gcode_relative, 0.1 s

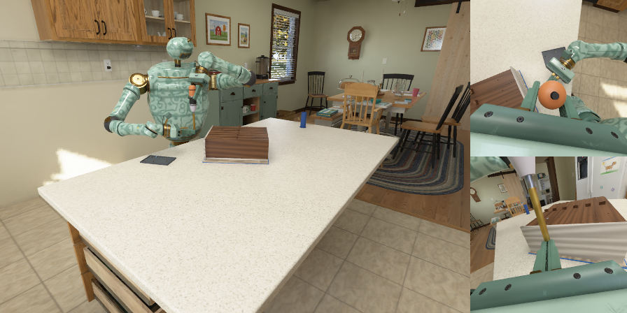R 506 -7 875, -1 99 -14, 100 1 0, 1. L 506 2 1057, 25 -45 -85, -88 -48 -1, 35. Base. Camera 1854 -268 1240, -88 33 -35, 35 94 0

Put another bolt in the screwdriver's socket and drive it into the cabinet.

T1 G91 G1 X0.0 Y0.0 Z0.0 A0.0 B0.0 C0.0 S3.0
T2 G91 G1 X0.0 Y0.0 Z0.0 A0.0 B0.0 C0.0 S0.0
